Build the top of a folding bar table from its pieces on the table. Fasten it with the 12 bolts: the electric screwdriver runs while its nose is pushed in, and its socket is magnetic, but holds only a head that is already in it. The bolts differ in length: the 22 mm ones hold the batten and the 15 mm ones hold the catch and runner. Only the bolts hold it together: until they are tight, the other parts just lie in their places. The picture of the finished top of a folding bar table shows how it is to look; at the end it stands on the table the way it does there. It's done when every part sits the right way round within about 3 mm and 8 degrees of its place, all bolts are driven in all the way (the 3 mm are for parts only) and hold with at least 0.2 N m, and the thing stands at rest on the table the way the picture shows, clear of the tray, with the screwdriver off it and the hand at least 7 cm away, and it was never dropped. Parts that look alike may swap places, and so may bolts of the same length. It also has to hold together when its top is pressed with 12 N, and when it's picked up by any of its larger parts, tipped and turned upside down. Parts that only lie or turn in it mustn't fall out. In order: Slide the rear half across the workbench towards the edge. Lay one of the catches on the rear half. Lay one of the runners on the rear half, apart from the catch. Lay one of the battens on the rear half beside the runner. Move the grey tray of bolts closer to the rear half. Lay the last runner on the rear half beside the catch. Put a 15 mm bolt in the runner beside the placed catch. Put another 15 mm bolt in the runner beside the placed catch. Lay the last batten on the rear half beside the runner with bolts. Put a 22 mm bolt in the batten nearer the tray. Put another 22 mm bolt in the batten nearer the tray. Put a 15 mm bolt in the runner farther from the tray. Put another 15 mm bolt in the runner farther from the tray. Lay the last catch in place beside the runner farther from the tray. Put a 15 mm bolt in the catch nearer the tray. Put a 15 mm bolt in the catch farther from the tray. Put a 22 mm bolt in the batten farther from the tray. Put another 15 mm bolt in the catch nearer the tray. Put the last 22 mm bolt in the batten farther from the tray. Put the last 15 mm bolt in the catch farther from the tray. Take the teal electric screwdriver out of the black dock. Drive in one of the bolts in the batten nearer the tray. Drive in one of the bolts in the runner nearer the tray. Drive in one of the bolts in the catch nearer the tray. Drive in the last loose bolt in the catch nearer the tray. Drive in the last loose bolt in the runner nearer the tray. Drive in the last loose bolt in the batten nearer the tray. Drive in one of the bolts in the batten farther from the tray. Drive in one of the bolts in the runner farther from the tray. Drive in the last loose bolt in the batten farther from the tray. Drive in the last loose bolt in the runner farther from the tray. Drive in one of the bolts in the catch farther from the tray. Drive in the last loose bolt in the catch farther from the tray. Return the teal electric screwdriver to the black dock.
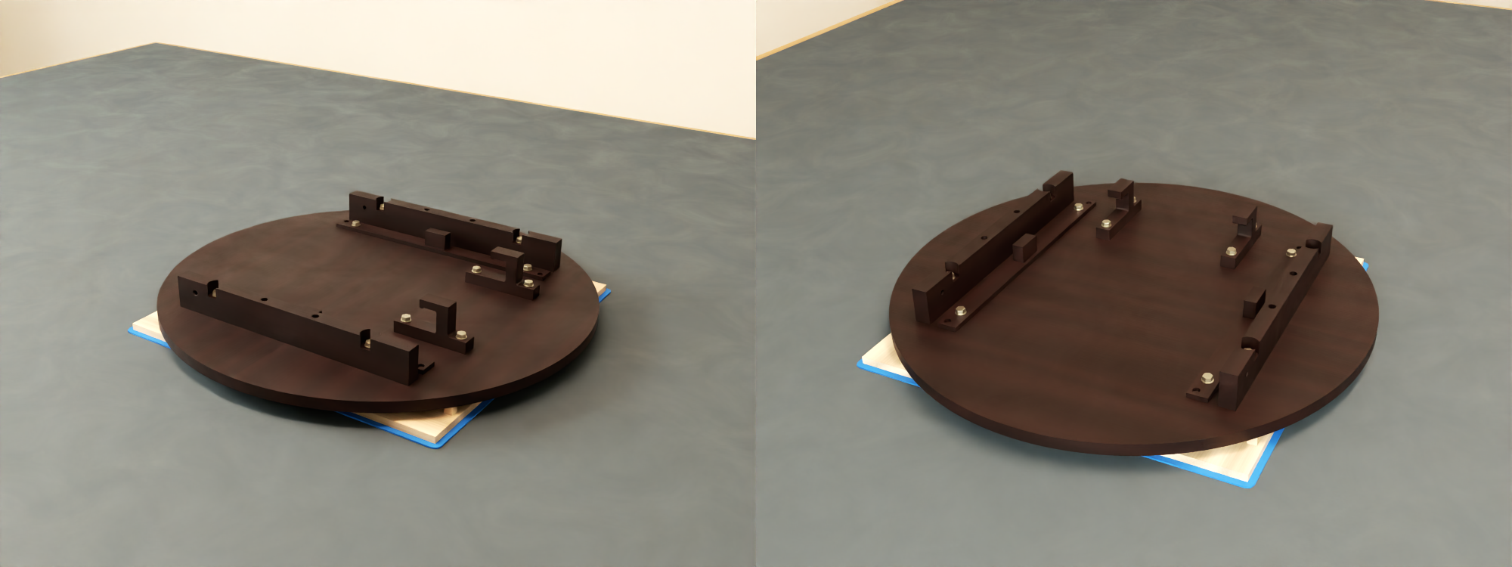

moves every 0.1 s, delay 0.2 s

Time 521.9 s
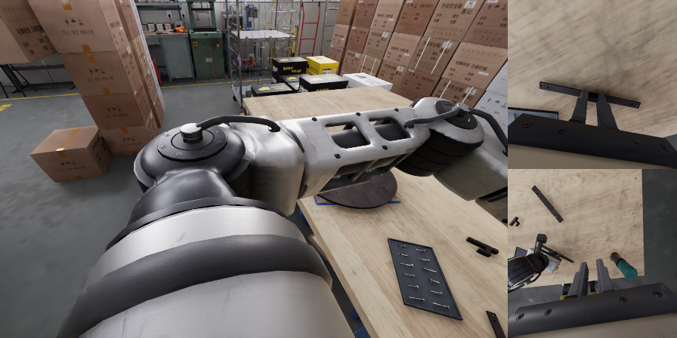C540 R617544210517598506532500405016e572495144 L604611257500600500461500408017e558534309 E575540

L494473522500510500500
L491476530500513500500
L490481537500514500500
L490486543500515501500
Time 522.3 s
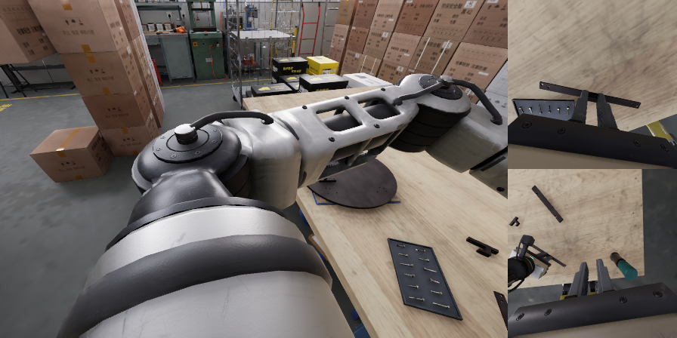C540 R618544210517598506532500405016e572495144 L602600266501600500449500414017e554528318 E575540

L488490547500515501500
L485493548500515500500
L485494549501515500500
L486494549501515501500
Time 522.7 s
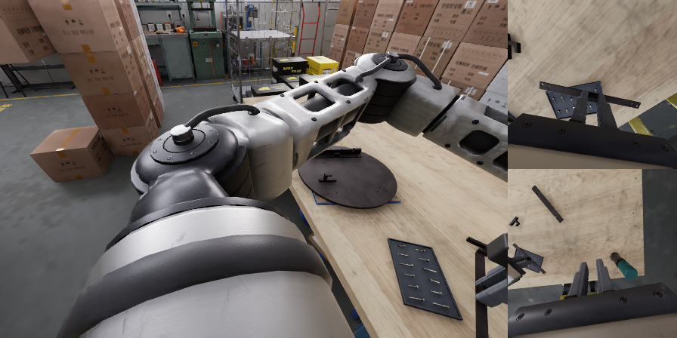C540 R617544210517598506532500405016e572495144 L597595286501600500431500428017e544526333 E575540

L487496549500515501500e470496525
L488497550500515500500
L489497550500515500500
L489498550501515500500
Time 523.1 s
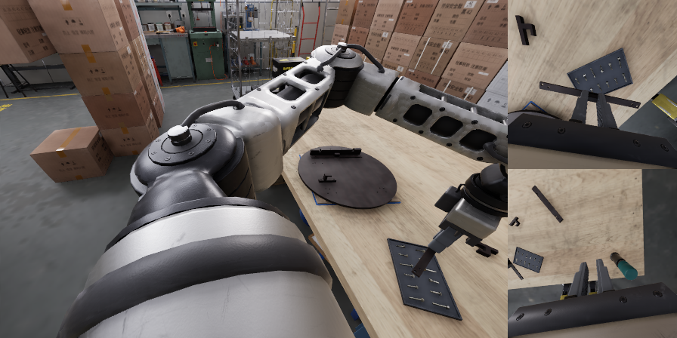C540 R618544210517598506532500405016e572496144 L591594308500600500416500445017e531525345 E575540

L488498550501515500500
L488500549500515501500
L488501547500516501500
L488503546500515500500
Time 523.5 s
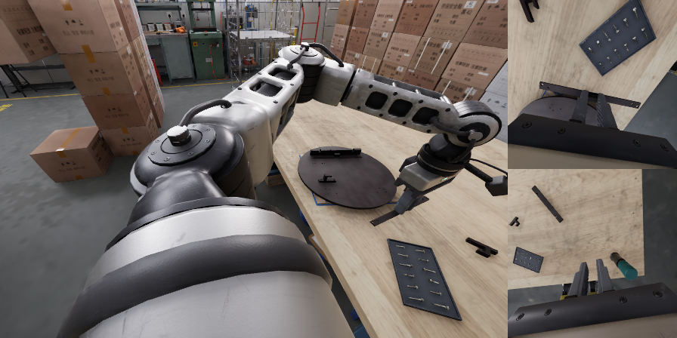C540 R618544210517598506532500405016e572496144 L586593329500600500406500465017e519527352 E575540

L488506546501515500500
L488510542501514500500
L490515535500512500500
L493518526500509500500
